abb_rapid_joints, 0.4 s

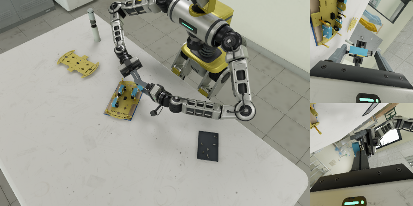R joints 57 55 -82 114 -15 18 -86, 405 -17 925, 21 97 -11, -92 23 31, 2. L joints 41 50 -64 111 -39 23 24, 419 10 920, 22 -97 -8, 32 -1 95, 84. Torso joints 355. Base. Camera 858 651 1822, -38 -46 -80, -76 65 -1
T_ROB_R: MoveAbsJ [56.6,55.1,-82.4,114.5,-14.5,17.9,-85.6], vmax, fine, tool0;
T_ROB_R: g_MoveTo 2.4;
T_ROB_L: MoveAbsJ [41.4,49.6,-64.0,110.7,-39.4,22.9,23.9], vmax, fine, tool0;
T_ROB_L: g_MoveTo 84.4;
Set_torso [355.0];
Set_base [0.0,0.0,0.0];

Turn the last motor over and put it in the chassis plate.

T_ROB_R: MoveAbsJ [56.2,55.8,-81.9,114.5,-14.5,18.8,-86.0], vmax, fine, tool0;
T_ROB_R: g_MoveTo 0.0;
T_ROB_L: MoveAbsJ [38.3,56.2,-58.9,112.1,-37.6,29.4,18.6], vmax, fine, tool0;
